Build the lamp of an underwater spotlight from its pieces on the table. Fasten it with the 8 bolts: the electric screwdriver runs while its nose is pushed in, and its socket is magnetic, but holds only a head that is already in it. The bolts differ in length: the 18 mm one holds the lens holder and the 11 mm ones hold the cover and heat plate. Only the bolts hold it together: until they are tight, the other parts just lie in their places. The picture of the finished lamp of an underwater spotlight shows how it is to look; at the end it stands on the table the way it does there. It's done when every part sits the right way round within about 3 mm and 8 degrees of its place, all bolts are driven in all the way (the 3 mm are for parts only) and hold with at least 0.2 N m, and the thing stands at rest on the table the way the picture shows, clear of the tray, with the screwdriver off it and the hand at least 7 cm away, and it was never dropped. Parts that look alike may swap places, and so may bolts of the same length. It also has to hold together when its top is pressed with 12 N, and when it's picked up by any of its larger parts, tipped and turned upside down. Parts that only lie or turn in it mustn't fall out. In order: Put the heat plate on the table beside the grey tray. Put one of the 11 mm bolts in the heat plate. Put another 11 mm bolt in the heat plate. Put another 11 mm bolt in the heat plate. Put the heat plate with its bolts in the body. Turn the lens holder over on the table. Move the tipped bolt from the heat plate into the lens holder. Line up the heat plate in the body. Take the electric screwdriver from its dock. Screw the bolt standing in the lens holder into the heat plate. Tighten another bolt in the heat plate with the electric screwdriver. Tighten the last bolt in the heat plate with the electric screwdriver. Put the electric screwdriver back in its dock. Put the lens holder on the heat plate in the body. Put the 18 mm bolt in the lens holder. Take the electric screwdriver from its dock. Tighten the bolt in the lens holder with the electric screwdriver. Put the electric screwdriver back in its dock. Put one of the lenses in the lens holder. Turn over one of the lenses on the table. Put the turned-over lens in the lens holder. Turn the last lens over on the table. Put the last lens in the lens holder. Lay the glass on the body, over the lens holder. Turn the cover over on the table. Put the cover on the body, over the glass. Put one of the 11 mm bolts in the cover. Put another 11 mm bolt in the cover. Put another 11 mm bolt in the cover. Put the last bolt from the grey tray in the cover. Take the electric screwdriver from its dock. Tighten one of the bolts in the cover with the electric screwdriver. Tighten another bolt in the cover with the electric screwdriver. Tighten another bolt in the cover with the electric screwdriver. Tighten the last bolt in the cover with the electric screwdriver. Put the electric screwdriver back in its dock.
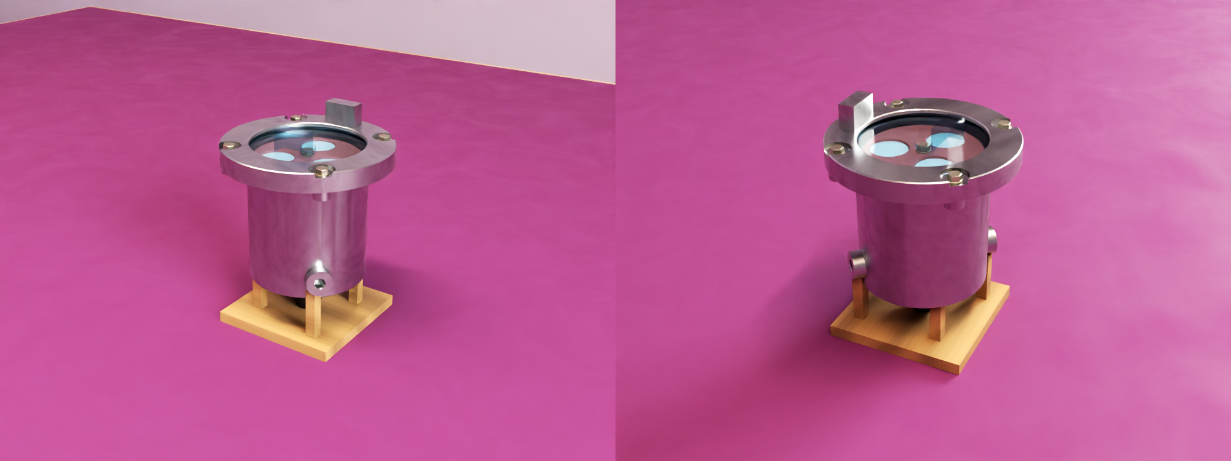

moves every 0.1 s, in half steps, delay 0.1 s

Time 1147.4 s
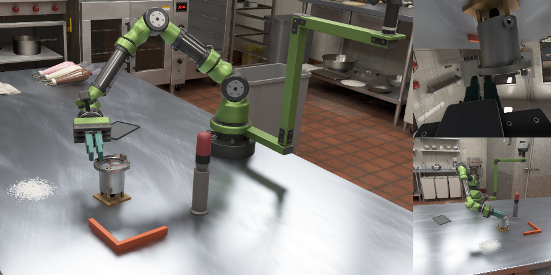C522 R437635553528529408596500529011e462565645

R500494500
R503480501501498502500
R507466500503494501504
R516456499507486503500
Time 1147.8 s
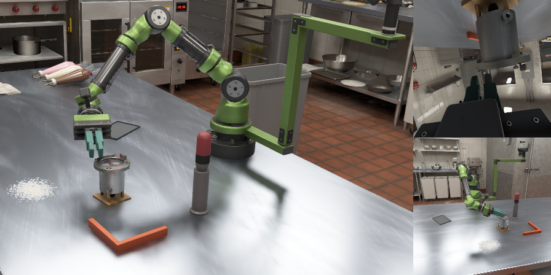C522 R437632554528530409595500530011e463564645

R529452498510476505510
R542454499517464508500
R553458501522452512517
R560462502521446515500
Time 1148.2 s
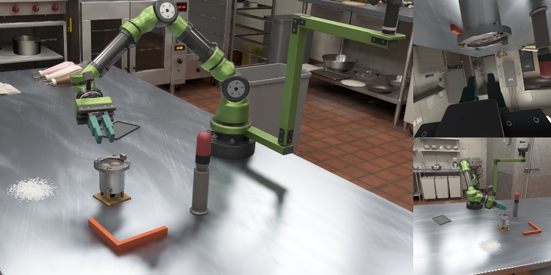C522 R446621553549543424584501555028e470557640

R562468503521444518506
R562472503520444520500
R560474504517444522507
R557478504515444524500
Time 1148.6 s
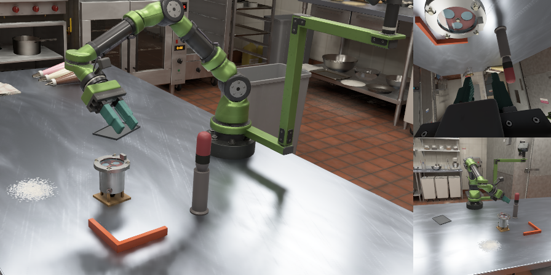C522 R458615554565559453558501582040e473556634

R554480503513444525507
R554482503510444527500
R552482503506444527506e525492469
R550482501504444528500
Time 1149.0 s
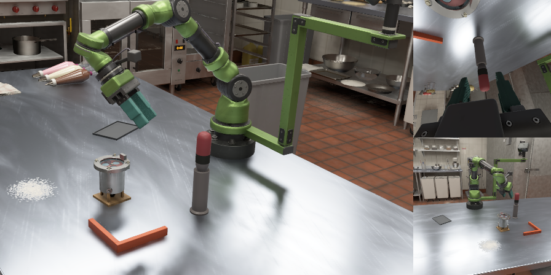C522 R470611555564576488518500598054e477555625

R549482499500444529508
R549482499497444528500
R548482500494444528500
R546486497491444527500
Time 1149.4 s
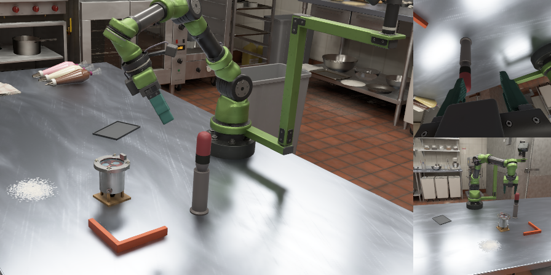C522 R481607555546588511475500597062e485551620

R543490494488444526500
R544494491485444524500e535480506
R546496490484444522500
R546498487481444522500
